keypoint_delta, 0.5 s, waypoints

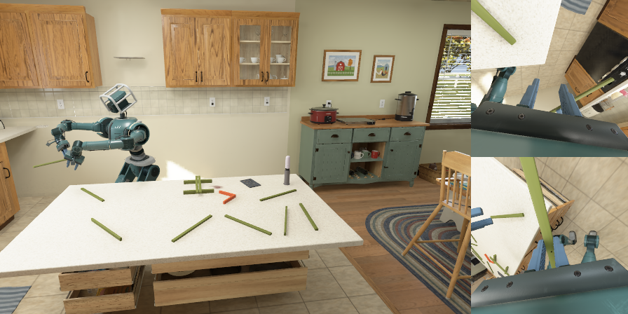R -1245 628 2080, 39 87 -29, -71 49 51, 17. L -1115 636 1896, -51 78 36, -86 -48 -17, 40. Base. Camera 1568, 0 29 96, 100 0 0

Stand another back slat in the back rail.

R438446555435538547455511532 L532509482532542451507493520 B500500500
